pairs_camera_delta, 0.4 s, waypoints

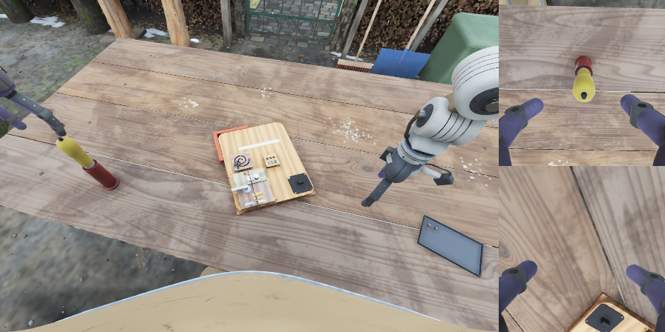R 323 55 540, 0 55 84, -64 64 -42, 90, tips 0 -53 146, 0 53 147. L -442 -81 440, 0 54 84, -98 -16 10, 78, tips 0 47 146, 0 -47 147. Base. Head 0 57. Camera 601, 0 -54 -84

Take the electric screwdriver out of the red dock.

R: rotation rx=+0.1 ry=+0.0 rz=+0.0 grip=+1 thumb thumb_x=+0 thumb_y=+0 thumb_z=+0 index index_x=+0 index_y=+0 index_z=+0 | L: position x=+0 y=+5 z=+24 grip=-78 thumb thumb_x=+0 thumb_y=-36 thumb_z=-7 index index_x=+0 index_y=+47 index_z=-12
